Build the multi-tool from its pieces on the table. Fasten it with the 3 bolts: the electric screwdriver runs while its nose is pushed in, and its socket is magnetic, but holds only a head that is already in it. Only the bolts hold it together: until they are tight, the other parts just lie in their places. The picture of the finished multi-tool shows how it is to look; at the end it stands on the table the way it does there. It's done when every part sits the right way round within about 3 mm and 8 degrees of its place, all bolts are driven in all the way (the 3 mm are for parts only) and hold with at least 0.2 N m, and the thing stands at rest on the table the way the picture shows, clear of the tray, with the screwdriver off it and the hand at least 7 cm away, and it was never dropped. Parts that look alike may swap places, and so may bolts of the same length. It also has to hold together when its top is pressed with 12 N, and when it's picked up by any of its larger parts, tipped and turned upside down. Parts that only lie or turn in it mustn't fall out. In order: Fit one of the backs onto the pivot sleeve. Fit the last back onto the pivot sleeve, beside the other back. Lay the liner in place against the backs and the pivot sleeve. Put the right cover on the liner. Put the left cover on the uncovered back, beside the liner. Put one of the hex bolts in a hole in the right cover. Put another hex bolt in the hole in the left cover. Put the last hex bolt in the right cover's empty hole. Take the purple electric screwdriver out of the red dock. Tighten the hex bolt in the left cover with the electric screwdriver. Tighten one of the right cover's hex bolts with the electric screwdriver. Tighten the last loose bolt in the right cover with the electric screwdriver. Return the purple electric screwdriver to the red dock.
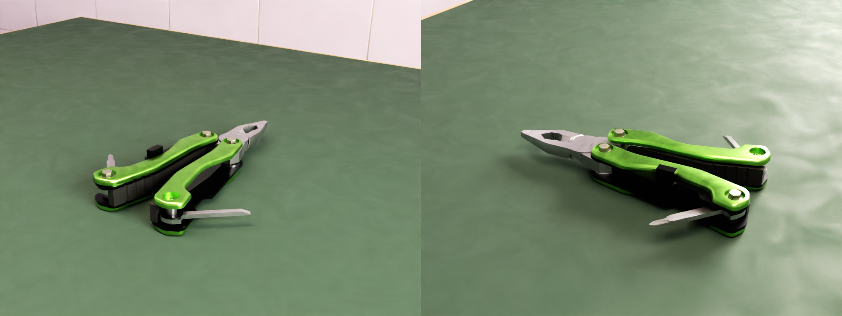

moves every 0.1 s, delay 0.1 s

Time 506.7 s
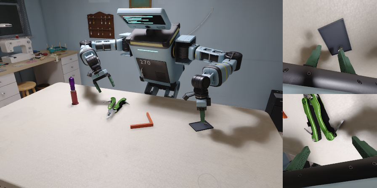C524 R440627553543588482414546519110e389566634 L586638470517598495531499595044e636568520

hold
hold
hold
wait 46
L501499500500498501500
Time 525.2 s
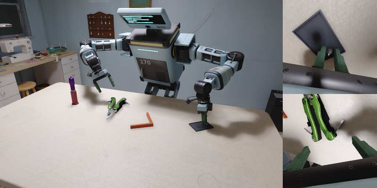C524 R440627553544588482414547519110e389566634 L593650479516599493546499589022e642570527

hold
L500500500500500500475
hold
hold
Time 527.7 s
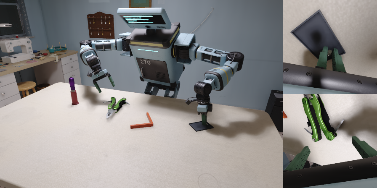C524 R440627553544588482414546519110e389566634 L593649479516599493545499589013e642570527

L497474501
L491461503
L478463506502500504500
L462475511505499510500
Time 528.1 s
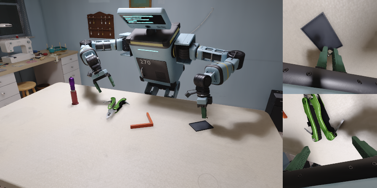C524 R440627553544588482414546519110e389566634 L589635480513599493545500589013e643567528

L451487514507499514500
L445494515507500515500
L444497515506500514500e484505484
L444497514506499514500
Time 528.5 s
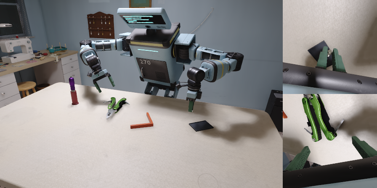C524 R440627553543588482414546519110e389566634 L566631487493600503545500590013e637570522

L445496513506499514500
L446497514506500514500
L446497514506500514500e480508485
L446497515507500514500
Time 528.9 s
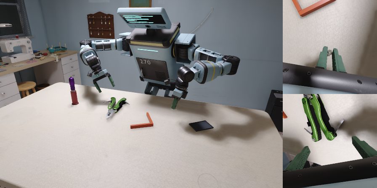C524 R440627553543588482414546519110e389566634 L543630493473595512544501590013e629573515

L445496514506499514500
L445497514506499514500
L445496514506500514500e475512487
L446496513506500514500
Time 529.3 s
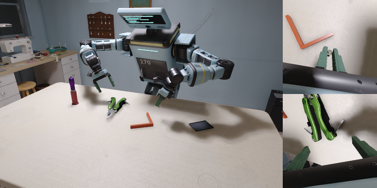C524 R440627553543588482414546519110e389566634 L519628499454586521543501590013e618579509

L446496513506499514500
L446495514506499514500
L447495514506500514500
L447494513506500514500e468516494
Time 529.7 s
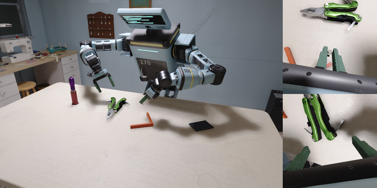C524 R440627553543588482414546519110e389566634 L495626505438573529543501590013e605586505

L447494513507499514500
L446494513506499514500
L448496514506499514500
L449497514506500514500
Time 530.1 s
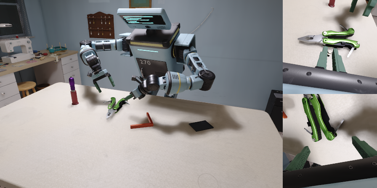C524 R440627553543588482414546519110e389566634 L472624511424556535542500591013e590594505

L457505511506500512500
L469515507504499508500
L482520503502499505500
L492521502
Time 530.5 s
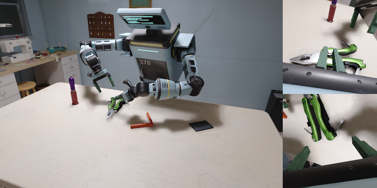C524 R440627553543588482414546519110e389566634 L458629515418543538542500591013e579604509

L498515500
L500507500
hold
hold
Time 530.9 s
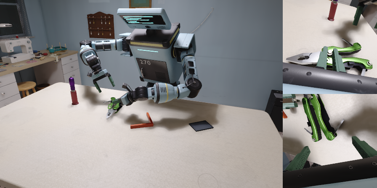C524 R440627553544588482414546519110e389566634 L457633515418542538542500591013e578606510

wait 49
L500501500
L500505500499500500500
L500509500
L500511500
